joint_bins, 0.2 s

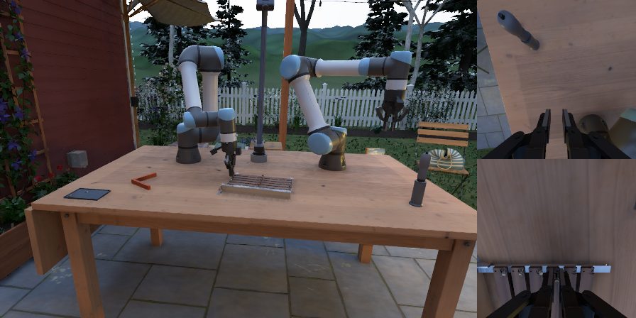R joints 25 4 136 143 86 -58, 350 -118 48, 0 9 -100, -99 12 1, 6. L joints -54 -28 119 91 90 -61, 338 573 290, -1 0 -100, -13 -99 0, 18. Camera 1563 51 470, -95 -11 -28, -12 99 1

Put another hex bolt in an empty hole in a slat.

127 130 128 128 127 129 1 128 128 128 128 128 128 53
